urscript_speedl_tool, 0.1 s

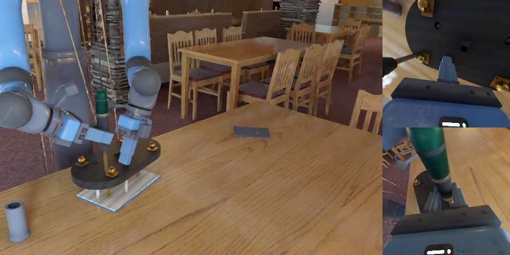R -208 355 793, 68 48 56, 63 1 -78, 30. L -170 457 859, -26 94 -24, 44 34 83, 0. Base. Camera 573, 1 38 92, 100 -3 0

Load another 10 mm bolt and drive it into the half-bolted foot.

speedl(in_tool([-0.002, -0.010, 0.000, -0.04, -0.01, -0.04]), a=5) # right
rq_move(255) # right
speedl(in_tool([0.005, 0.008, -0.069, 0.08, 0.16, -0.26]), a=5) # left
rq_move(255) # left
set_base([0.000, 0.000, 0.00])
